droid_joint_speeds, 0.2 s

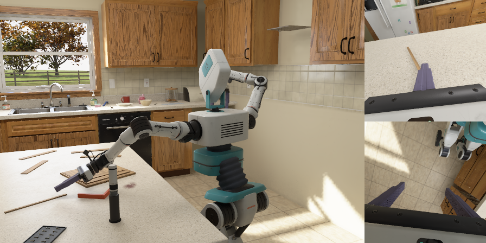R joints -13 136 36 90 -44 103 -154, 382 -334 312, 0 0 -100, 1 100 0, 128. L joints 46 112 -86 101 16 -55 -59, 252 843 39, 19 89 -42, 98 -21 -1, 0. Torso joints 201. Base. Camera -1280 1255 594, 79 -59 -16, -60 -80 -1

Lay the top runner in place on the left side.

[0.00, 0.00, 0.00, 0.00, 0.00, 0.00, 0.00, 0.00, -0.01, -0.26, 0.50, -0.34, 0.77, -0.65, -0.58, 0.72, 0.000, 0.000, 0.000, 0.00]
